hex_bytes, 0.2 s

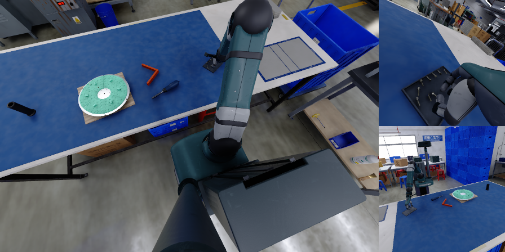R 171 672 720, -19 98 9, 37 -2 93, 2, tips 17 35 106, 18 60 108, 6 43 74. Base. Camera 686, 0 93 36, 100 0 0

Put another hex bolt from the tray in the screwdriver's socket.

80480B88E8078017EFFC1800800800800800800800800800800800800
